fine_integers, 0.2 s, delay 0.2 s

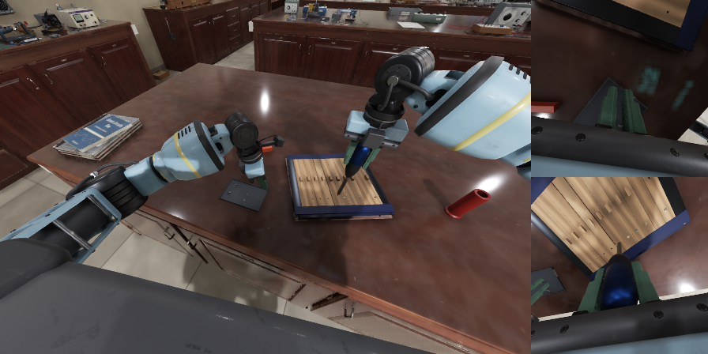R 572 -150 196, -1 0 -100, -17 -99 0, 35. L 551 93 65, 2 -26 -96, -95 -29 6, 9. Base. Head 12 50. Camera 199 15 522, 63 13 -76, 20 -98 0
57164,-15036,19560,-31283,2643,203,3479,55108,9277,6503,23583,-17318,2563,907,0,0,0,2019,8659

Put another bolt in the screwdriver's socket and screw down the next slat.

57152,-15033,19664,-31284,2642,197,2486,53484,12119,6220,17082,-25674,1424,953,1,3,-1,2013,8656
